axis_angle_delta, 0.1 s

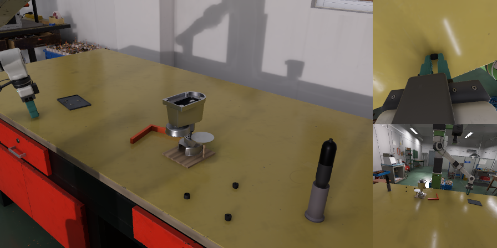R 428 508 777, 16 -5 -99, -29 -96 0, 16. Base. Camera -126 -796 1346, 67 60 -43, 67 -74 2

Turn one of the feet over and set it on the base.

position: -0.1 0.0 -0.2; rotation: -0.25 -0.97 0.00 5.0; gripper: 3.1
